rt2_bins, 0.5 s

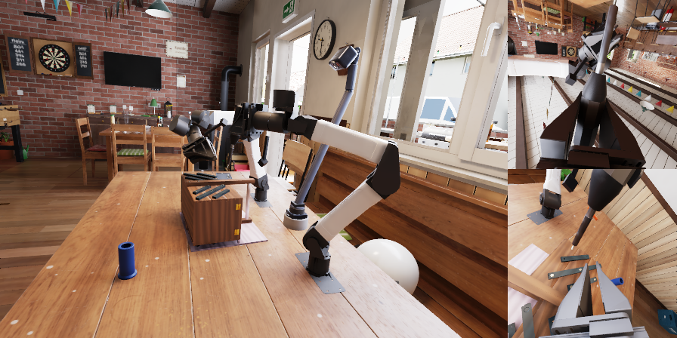R 351 16 292, -14 88 -46, 58 45 68, 14. L 290 55 387, 61 -79 0, 79 61 6, 34. Camera 474 923 483, -28 -93 -24, -96 27 7

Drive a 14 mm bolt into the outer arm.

0 151 149 105 145 43 144 207 138 134 80 146 156 158 178
